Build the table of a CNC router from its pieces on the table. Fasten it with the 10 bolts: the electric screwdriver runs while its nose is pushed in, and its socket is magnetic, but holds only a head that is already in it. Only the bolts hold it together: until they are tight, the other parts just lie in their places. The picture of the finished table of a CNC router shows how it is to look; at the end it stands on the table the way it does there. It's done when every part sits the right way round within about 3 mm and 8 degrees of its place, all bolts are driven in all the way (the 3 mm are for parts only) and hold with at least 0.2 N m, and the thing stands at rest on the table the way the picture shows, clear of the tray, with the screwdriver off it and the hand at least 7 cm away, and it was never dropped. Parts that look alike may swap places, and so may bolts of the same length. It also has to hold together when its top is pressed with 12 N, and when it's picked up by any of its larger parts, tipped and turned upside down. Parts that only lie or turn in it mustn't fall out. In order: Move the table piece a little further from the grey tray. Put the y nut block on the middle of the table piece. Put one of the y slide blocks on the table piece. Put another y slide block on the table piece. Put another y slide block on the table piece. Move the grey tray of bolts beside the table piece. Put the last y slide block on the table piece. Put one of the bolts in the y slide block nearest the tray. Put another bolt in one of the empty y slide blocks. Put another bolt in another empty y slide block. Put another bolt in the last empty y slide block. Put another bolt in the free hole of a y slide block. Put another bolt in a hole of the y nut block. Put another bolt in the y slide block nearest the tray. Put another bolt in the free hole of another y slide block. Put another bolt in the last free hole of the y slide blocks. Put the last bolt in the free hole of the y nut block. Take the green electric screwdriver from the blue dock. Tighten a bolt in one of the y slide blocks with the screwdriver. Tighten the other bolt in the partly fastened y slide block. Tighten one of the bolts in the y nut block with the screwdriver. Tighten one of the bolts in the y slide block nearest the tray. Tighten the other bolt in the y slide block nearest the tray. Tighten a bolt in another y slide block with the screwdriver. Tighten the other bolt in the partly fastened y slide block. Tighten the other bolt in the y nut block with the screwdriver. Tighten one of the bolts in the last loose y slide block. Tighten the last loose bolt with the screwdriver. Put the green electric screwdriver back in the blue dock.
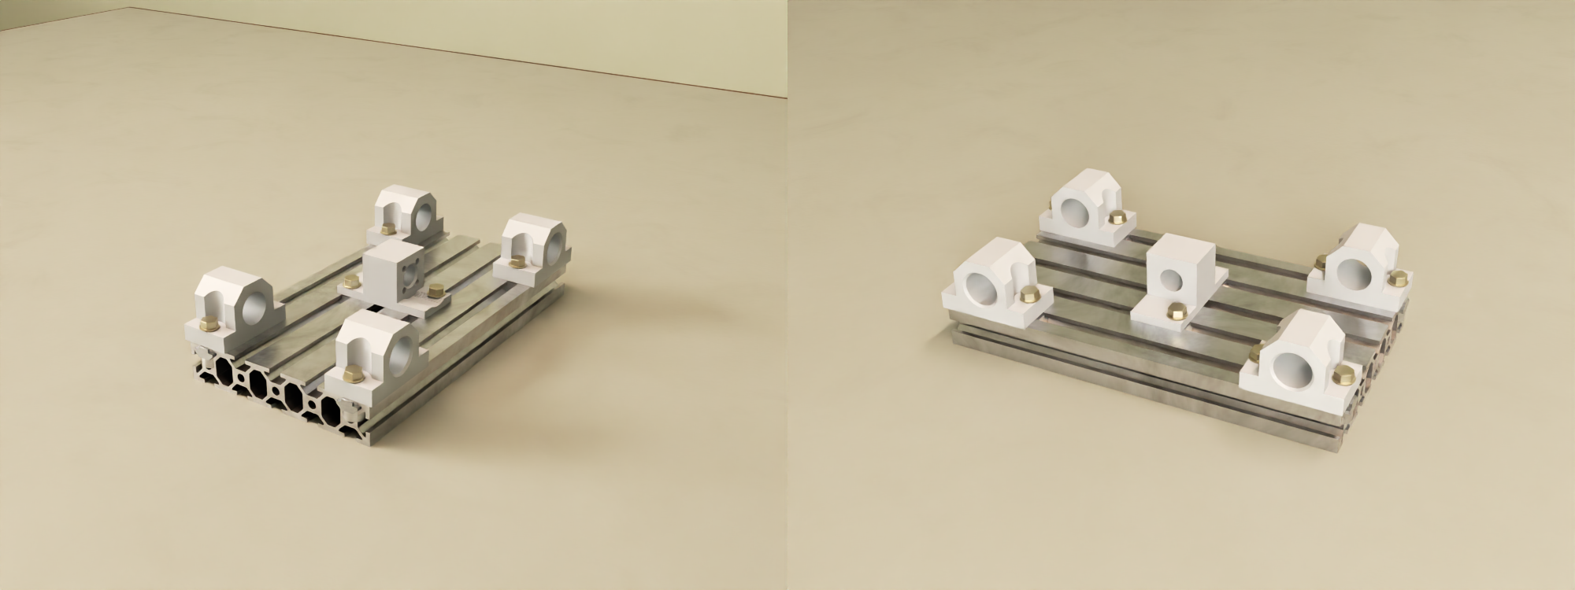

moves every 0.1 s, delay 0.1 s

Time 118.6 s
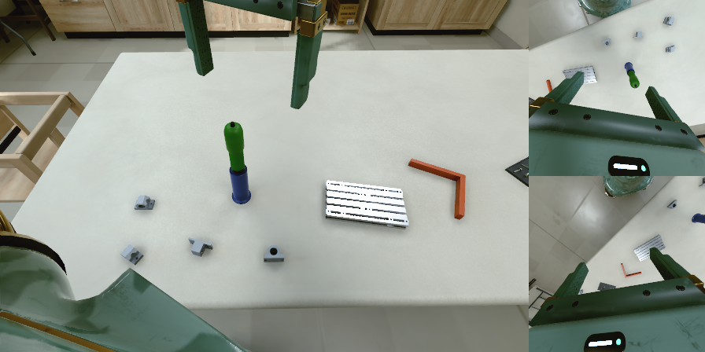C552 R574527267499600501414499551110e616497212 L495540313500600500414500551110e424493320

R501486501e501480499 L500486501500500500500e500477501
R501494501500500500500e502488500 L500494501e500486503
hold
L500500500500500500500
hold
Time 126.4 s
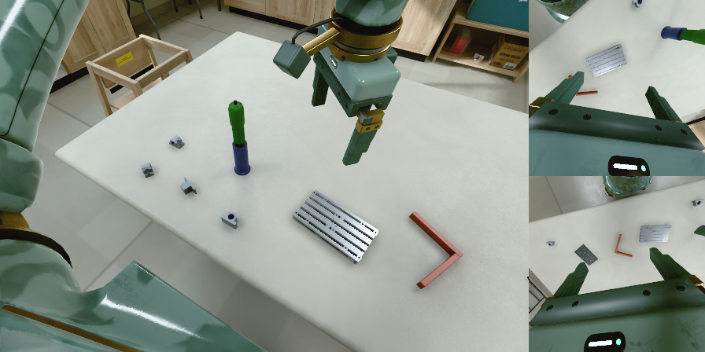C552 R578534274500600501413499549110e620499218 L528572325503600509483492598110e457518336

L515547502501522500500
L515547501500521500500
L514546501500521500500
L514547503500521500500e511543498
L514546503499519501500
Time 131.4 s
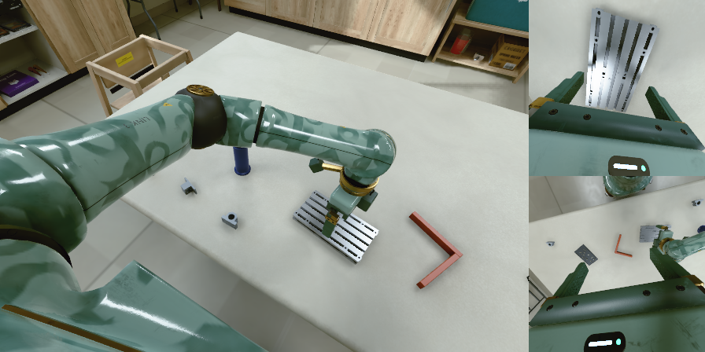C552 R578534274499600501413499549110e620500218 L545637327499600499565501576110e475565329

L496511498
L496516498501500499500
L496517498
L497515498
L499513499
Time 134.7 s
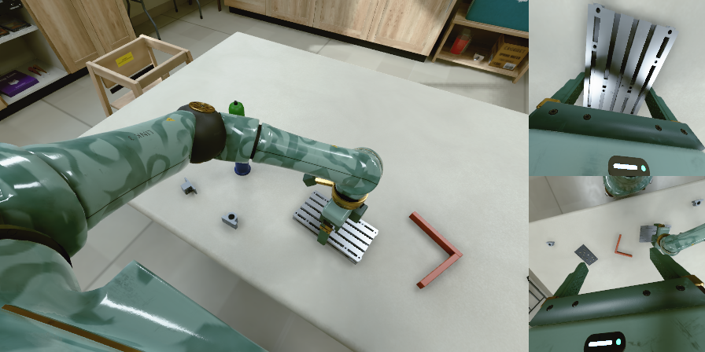C552 R578534274499600501413499549110e620500218 L544647326500600500565500576100e474571327

L500486500
L500476499
L499470499
L496470498500496500500
L493471497499491500500
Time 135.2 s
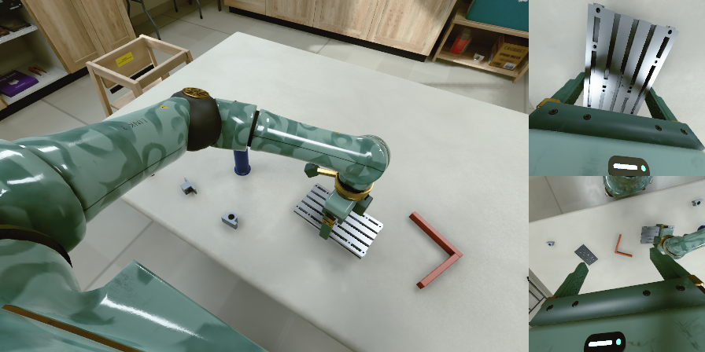C552 R578534274499600501413499549110e620500218 L543637326500600500564500577100e473567329

L487475495499486500500
L481481493500484501500
L476489492500483501500
L473495492500482500500
L471499491499482500500
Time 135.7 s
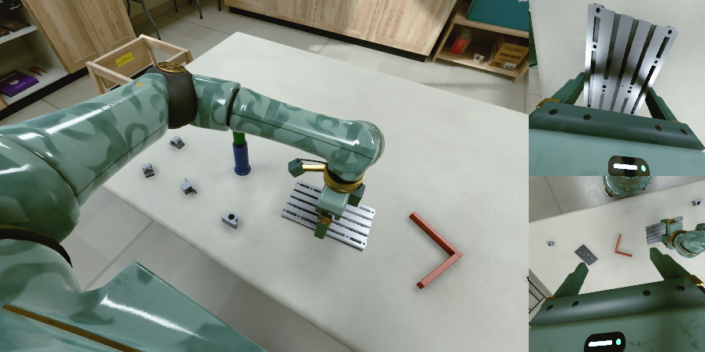C552 R578534274499600501413499549110e620500218 L532628322500600500537500593100e463559335

L471502490499483501500
L474509491499483501500
L478516493500482501500
L485520496500485500500
L494520498500491500500
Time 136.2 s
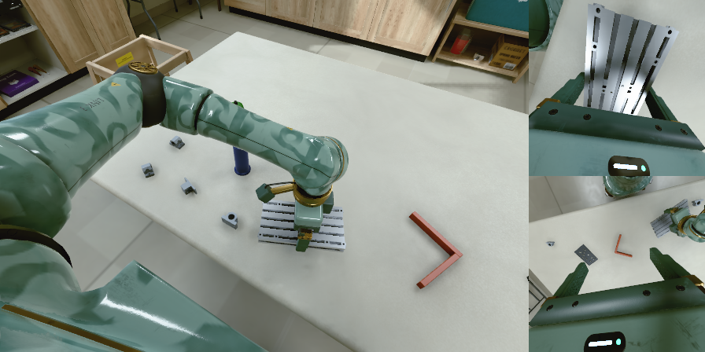C552 R578534274499600501413499549110e620500218 L520633318499600500508500600100e454560335

L498521500
L500522500500499500500
L499519500
L499516499
L499508500
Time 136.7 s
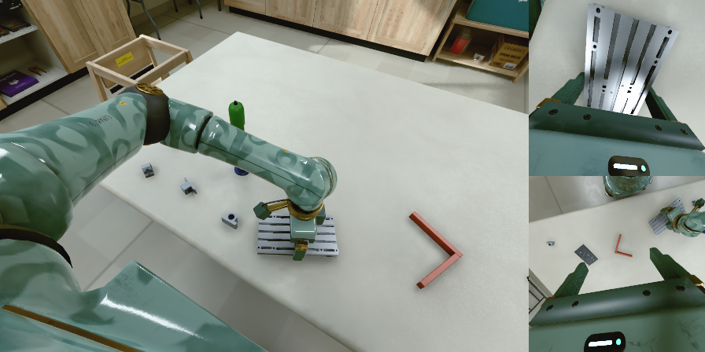C552 R578534274499600501413499549110e620500218 L519646318499600500503500600100e453567333

L499502500
hold
hold
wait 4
L500501499500500500514
hold
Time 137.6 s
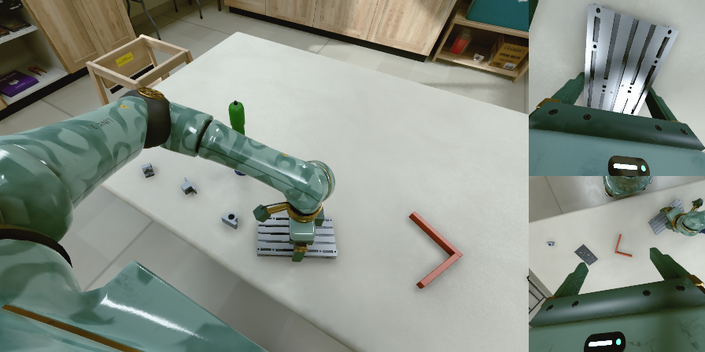C552 R578534274499600501413499549110e620500218 L519647318499600500503500600100e453569332

hold
hold
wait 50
L500496500
L500489500
L499480500499499499500
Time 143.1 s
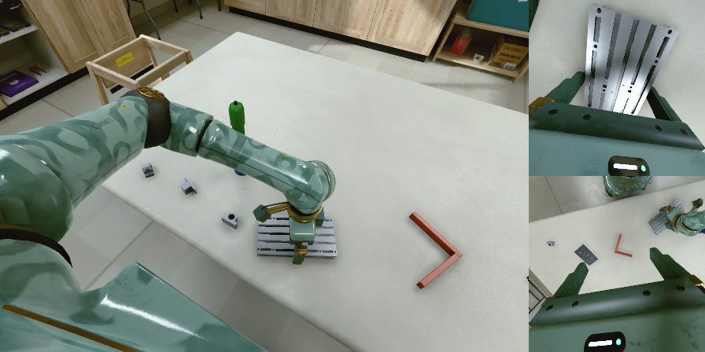C552 R578534274499600501413499549110e620500218 L519645318499600500503500600110e453568333

L499473500497499497500
L493473499492498493460
L481479496486495487460
L470485494483492482460
L463488494484490480463
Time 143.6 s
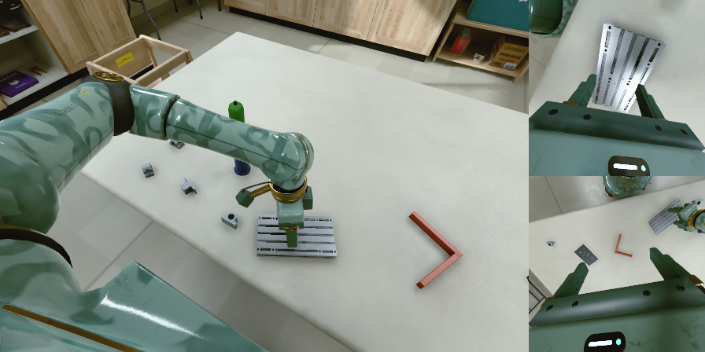C551 R577534274499600501413499549110e619500218 L511633316518597483497518598058e431563332

L459488496486488481500
L460487498489487483500
L458488502491485484500
L455491508494483486500
L455493513497481489500
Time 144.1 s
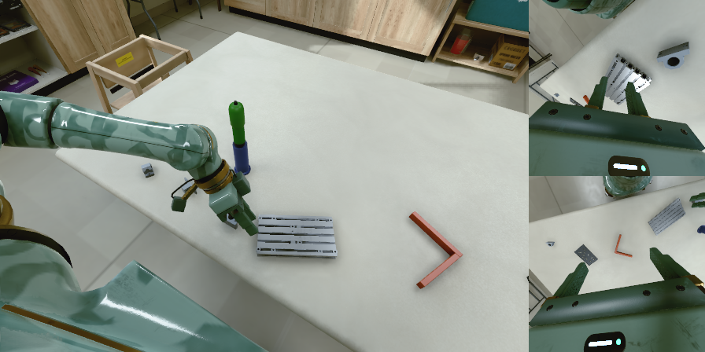C552 R578534274499600501413499549110e620500218 L492628316550583475483538591033e401558320

L456494516500481491500
L459496520503481494500
L461499526506481498500
L462502532509482501500
L465506536511484503500
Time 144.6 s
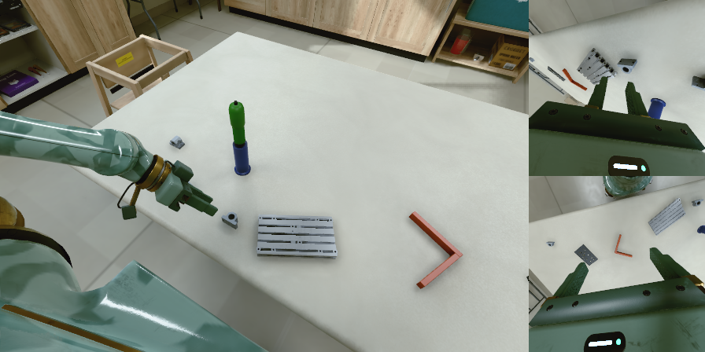C552 R578534274499600501413499549110e620500218 L469626327564577500456536582033e383541303

L466507539513486506500
L467507540514489508500
L470509538514491510500
L476513532513493510500
L484516523510495508500
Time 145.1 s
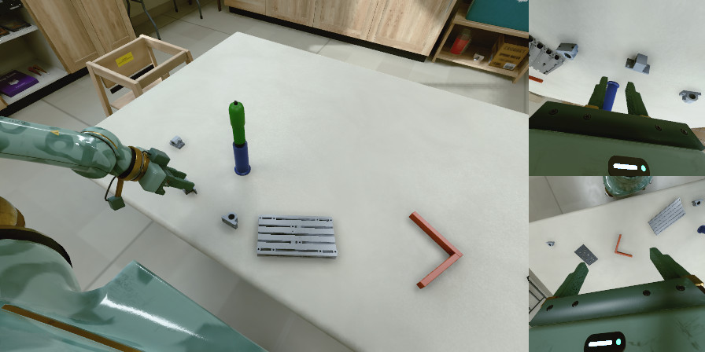C552 R578534274499600501413499549110e620500218 L451631348550580533436509576033e380537299

L492516511506498504500
L498513503
L500507500
hold
hold
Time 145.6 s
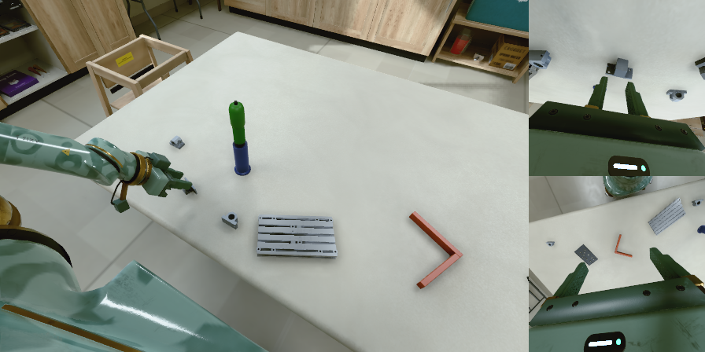C552 R578534274499600501413499549110e620500218 L448637352545580540433500575033e382541302

hold
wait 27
L498504500
L497510500
L497514499500500499500
L498514499
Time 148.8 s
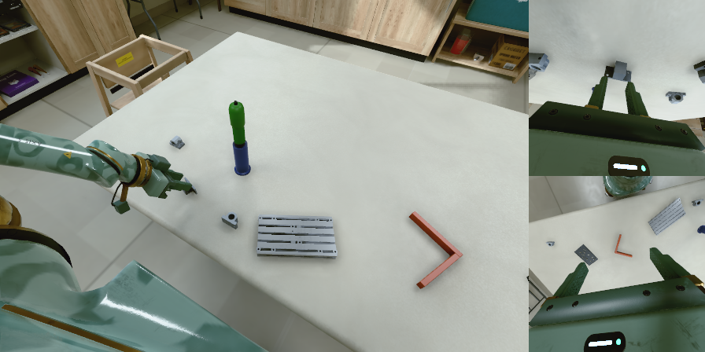C552 R578534274499600501413499549110e620500218 L447640352545580540433500575033e383543303

L499513499
L498512499
L499509498
hold
hold
